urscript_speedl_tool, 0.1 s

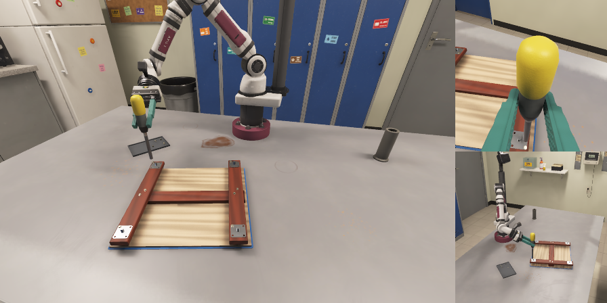R -257 250 574, 5 49 -87, -100 0 -5, 29. Camera 434, -1 52 85, 100 2 0

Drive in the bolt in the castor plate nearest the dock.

speedl(in_tool([-0.015, 0.008, -0.010, 0.02, 0.09, 0.03]), a=5)
rq_move(255)
